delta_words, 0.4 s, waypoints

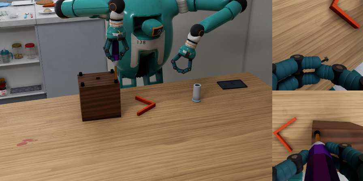R -98 578 1496, -5 100 1, -95 -4 -30, 21, tips 0 -18 145, 12 18 146, -12 20 146. L 214 746 1704, -39 92 -11, -90 -35 26, 0, tips 0 5 129, 12 -4 130, -12 -3 130. Base. Camera 1650, -1 45 89, 100 1 0

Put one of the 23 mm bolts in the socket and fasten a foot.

R left 1 down 4 tipaway 0 close 15t500525488i500478491m500477491 L left 85 up 29 near 47 tipnear 3 cw 3 tipleft 6t500498500i500502499m500502499
